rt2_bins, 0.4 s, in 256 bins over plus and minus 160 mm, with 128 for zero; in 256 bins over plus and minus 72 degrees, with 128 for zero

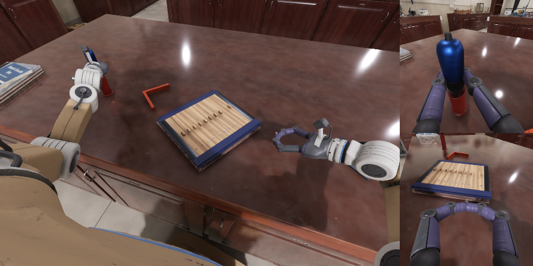R 520 -5 100, 24 88 -41, 96 -27 0, 0, tips 0 -6 130, 0 4 130. L 524 748 149, 68 69 -23, 72 -70 5, 10, tips 0 -11 149, 0 -37 157. Base. Head 28 50. Camera 96 39 538, 56 30 -77, 47 -88 0

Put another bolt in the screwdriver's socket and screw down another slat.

0 128 128 128 128 128 128 255 128 128 128 128 128 128 128 127 125 128 128 128 254 128 128 128 128 128 128 128 128 128 128 128
